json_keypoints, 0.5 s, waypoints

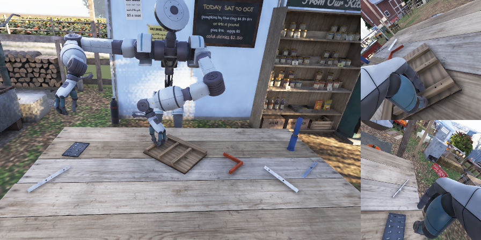R 567 -582 256, 0 0 -100, 86 -51 0, 33, tips 21 31 153, 30 84 154, 6 84 154. L 559 -88 37, 0 1 -100, -63 -78 -1, 9, tips 22 -42 153, 30 -70 154, 6 -73 154. Base. Camera 1712 -74 750, -90 10 -43, 8 100 5
{"right": {"points": [567.2, -582.7, 376.0, 544.2, -568.9, 256.1, 589.6, -595.6, 255.9], "thumb": [21.4, 31.1, 152.7], "index": [30.1, 84.2, 154.2], "middle": [5.8, 84.1, 154.1]}, "left": {"points": [558.3, -88.3, 156.9, 549.5, -99.0, 36.8, 567.9, -76.1, 37.0], "thumb": [21.7, -41.6, 153.3], "index": [29.8, -69.9, 154.4], "middle": [6.5, -72.8, 154.0]}, "base": [0.0, 0.0, 0.000]}

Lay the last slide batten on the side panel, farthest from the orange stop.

{"right": {"points": [567.3, -582.7, 375.8, 544.3, -569.0, 255.9, 589.7, -595.6, 255.7], "thumb": [21.3, 31.2, 152.7], "index": [30.1, 84.2, 154.1], "middle": [5.9, 83.3, 154.0]}, "left": {"points": [558.3, -88.4, 155.9, 542.7, -107.4, 35.7, 574.7, -67.7, 36.0], "thumb": [21.4, -31.0, 153.5], "index": [29.8, -83.9, 154.5], "middle": [6.4, -83.7, 154.1]}}
